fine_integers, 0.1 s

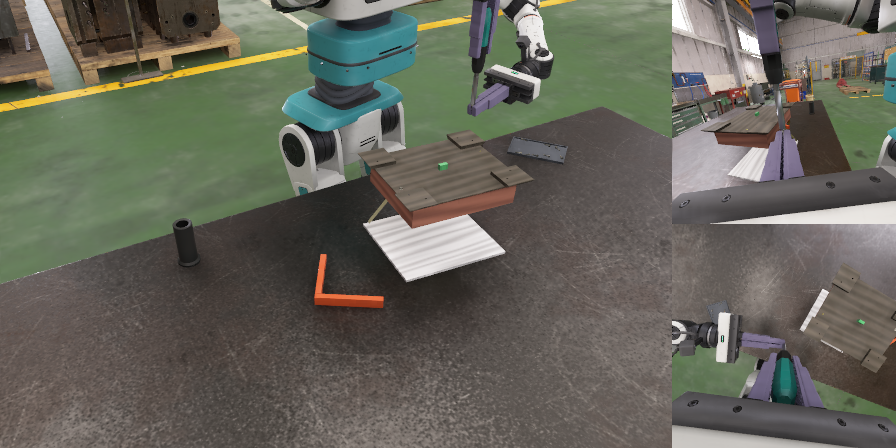R 398 -1 351, 0 1 -100, 0 -100 -1, 27. L 399 11 209, 0 -99 -15, -100 0 0, 2. Base. Camera 1111 -1067 802, -60 54 -59, 67 74 0
39821,-97,35145,-31356,-34,-71,2690,39864,1075,20904,13176,-13174,11311,157,0,0,0

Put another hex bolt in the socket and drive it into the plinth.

39689,-102,34718,-31388,-22,-43,0,39874,1044,21262,13083,-13097,11389,12,-4,2,2
